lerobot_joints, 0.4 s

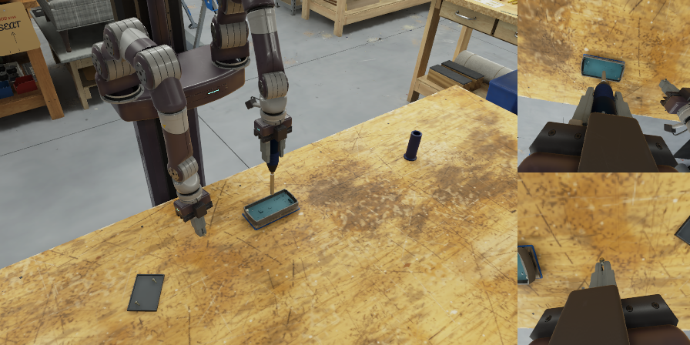R joints -6 52 30 95 -15 -7 13, 437 -143 816, 17 5 -98, 13 -99 -3, 3. L joints -13 32 14 101 -1 33 14, 451 100 1005, 1 1 -100, 0 -100 -1, 37. Torso joints 796. Base. Camera 1256 -453 1767, -65 41 -65, 53 85 0
{"right_j1.pos": -5.8, "right_j2.pos": 51.9, "right_j3.pos": 30.1, "right_j4.pos": 94.6, "right_j5.pos": -14.9, "right_j6.pos": -7.3, "right_j7.pos": 13.4, "right_grip.pos": 3, "left_j1.pos": -13.2, "left_j2.pos": 32.0, "left_j3.pos": 14.2, "left_j4.pos": 101.1, "left_j5.pos": -1.0, "left_j6.pos": 32.6, "left_j7.pos": 14.3, "left_grip.pos": 39, "t1.pos": 795.8, "forward.pos": 0.0, "left.pos": 0.0, "turn_left.pos": 0.0}

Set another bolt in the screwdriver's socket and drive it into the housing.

{"right_j1.pos": 3.4, "right_j2.pos": 50.4, "right_j3.pos": 26.3, "right_j4.pos": 104.2, "right_j5.pos": -43.5, "right_j6.pos": -23.4, "right_j7.pos": 22.3, "right_grip.pos": 0, "left_j1.pos": -25.9, "left_j2.pos": 30.2, "left_j3.pos": 11.5, "left_j4.pos": 98.4, "left_j5.pos": -0.3, "left_j6.pos": 39.7, "left_j7.pos": 26.4, "left_grip.pos": 29, "t1.pos": 794.8, "forward.pos": 0.0, "left.pos": 0.0, "turn_left.pos": 0.0}
